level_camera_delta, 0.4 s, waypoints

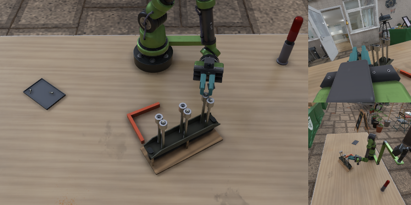R 147 736 650, -18 -18 -97, -98 4 18, 14. Camera 956, -1 78 63, 100 2 0

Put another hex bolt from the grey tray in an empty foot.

R468430511499514500500
